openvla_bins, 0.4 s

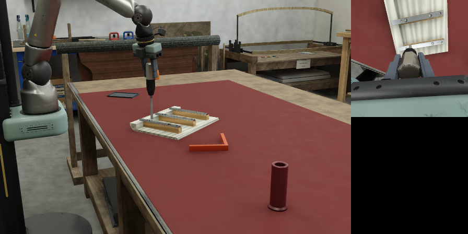R -94 -164 1579, 12 91 40, 77 17 -62, 34. Base. Camera 496, -2 -96 -28

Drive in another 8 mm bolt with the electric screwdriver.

125 130 123 128 128 128 0 128 128 128
